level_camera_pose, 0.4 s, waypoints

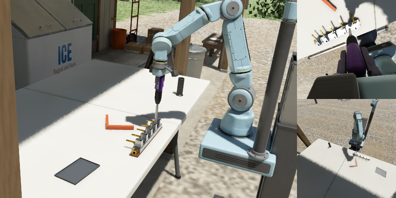R 82 484 1428, 0 100 0, 54 0 84, 32. Base. Camera 720, 3 36 93, 100 -9 0
R521621607500600500554500584032 B500500500

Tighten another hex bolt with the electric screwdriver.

R522622603500600500554500584000
